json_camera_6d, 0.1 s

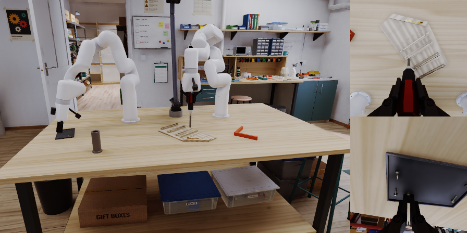R -682 68 1311, -21 96 17, 52 25 -81, 5. L 92 -103 1293, 1 96 30, -99 6 -16, 28. Camera 1245, 0 -96 -30
{"right": {"position": [-0.682, 0.068, 1.311], "rotation": [0.827, 0.084, 0.556, 0.522, 0.254, -0.815], "gripper": 0.005}, "left": {"position": [0.092, -0.103, 1.293], "rotation": [0.172, 0.289, -0.942, -0.985, 0.058, -0.162], "gripper": 0.028}}

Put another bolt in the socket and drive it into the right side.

{"right": {"position": [-0.678, 0.068, 1.315], "rotation": [0.831, 0.065, 0.552, 0.522, 0.252, -0.815], "gripper": 0.007}, "left": {"position": [0.092, -0.104, 1.294], "rotation": [0.172, 0.288, -0.942, -0.985, 0.057, -0.162], "gripper": 0.000}}
